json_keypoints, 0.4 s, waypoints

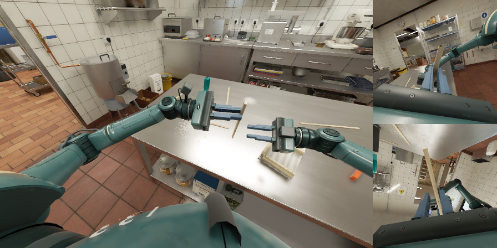R 468 -146 178, 11 99 -12, -88 4 -48, 24. L 408 -65 291, -12 -98 13, -88 4 -48, 10. Base. Head 12 42. Camera 111 17 500, 73 15 -67, 21 -98 0
{"right": {"points": [454.4, -264.1, 193.2, 487.1, -146.6, 189.0, 448.3, -144.9, 167.7]}, "left": {"points": [422.8, 53.3, 275.5, 395.2, -64.2, 283.6, 421.6, -65.5, 298.1]}, "base": [0.0, 0.0, 0.000], "head": [0.208, 0.735]}

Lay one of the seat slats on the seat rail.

{"right": {"points": [428.0, -225.9, 245.6, 459.7, -108.1, 242.3, 420.9, -106.6, 221.0]}, "left": {"points": [422.7, 53.4, 275.6, 399.6, -64.3, 286.2, 417.1, -65.2, 295.8]}, "head": [0.206, 0.735]}
